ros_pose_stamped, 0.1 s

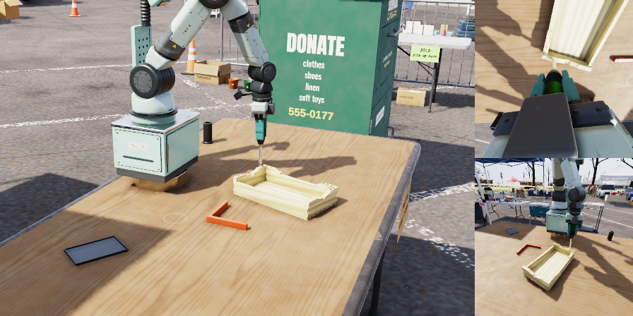R 331 134 185, 2 0 -100, 16 -99 0, 33. Camera 987 -1631 770, -37 87 -34, 92 39 2
pose: {position: {x: 0.3312, y: 0.1343, z: 0.1849}, orientation: {x: -0.997, y: -0.079, z: -0.008, w: 0.000}}
gripper: {position: 0.0327}

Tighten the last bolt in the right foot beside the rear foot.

pose: {position: {x: 0.3302, y: 0.1342, z: 0.1830}, orientation: {x: -0.997, y: -0.079, z: -0.008, w: 0.000}}
gripper: {position: 0.0001}
